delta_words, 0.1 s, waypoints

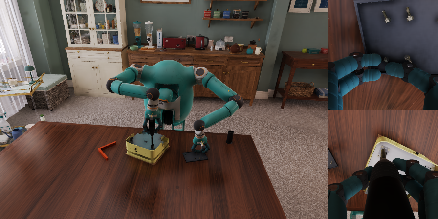R -63 690 1068, -3 100 0, -100 -3 0, 22, tips 0 -20 146, 12 21 146, -12 18 147. L 253 916 1162, 15 98 14, -99 16 -7, 5, tips 0 11 129, 12 -11 130, -12 -11 130. Base. Camera 922, 0 46 89, 100 -1 0

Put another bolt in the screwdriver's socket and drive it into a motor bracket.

R up 1 tipaway 1 close 14t500531483i500473487m500477490 L down 1 away 1 close 1t500500500i500501500m500501500 B500500500
